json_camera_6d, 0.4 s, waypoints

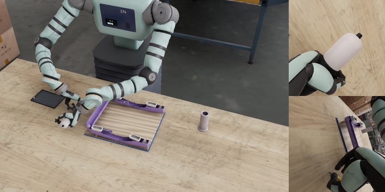R -344 73 1651, -1 92 38, 100 1 1, 3, tips 15 29 90, 15 51 92, 6 37 62. L -394 115 1518, -100 7 1, -7 -96 -28, 0, tips 13 -32 102, 17 -37 103, 3 -36 101. Base. Camera 1132, 1 -77 -64
{"right": {"position": [-0.344, 0.073, 1.651], "rotation": [-0.011, -0.380, 0.925, 1.000, 0.007, 0.014], "gripper": 0.003, "thumb": [0.015, 0.029, 0.090], "index": [0.015, 0.051, 0.092], "middle": [0.006, 0.037, 0.062]}, "left": {"position": [-0.394, 0.115, 1.518], "rotation": [0.009, 0.279, -0.960, -0.069, -0.958, -0.278], "gripper": 0.000, "thumb": [0.013, -0.032, 0.102], "index": [0.017, -0.037, 0.103], "middle": [0.003, -0.036, 0.101]}, "base": [0.000, 0.000, 0.000]}

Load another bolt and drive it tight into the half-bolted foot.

{"right": {"position": [-0.293, 0.058, 1.568], "rotation": [0.409, -0.418, 0.811, 0.913, 0.187, -0.364], "gripper": 0.002, "thumb": [0.015, 0.028, 0.091], "index": [0.015, 0.051, 0.092], "middle": [0.006, 0.037, 0.062]}, "left": {"position": [-0.327, 0.085, 1.415], "rotation": [0.057, -0.003, -0.998, -0.154, -0.988, -0.006], "gripper": 0.000, "thumb": [0.021, -0.049, 0.095], "index": [0.015, -0.016, 0.089], "middle": [0.004, -0.035, 0.101]}, "base": [0.000, 0.000, 0.000]}
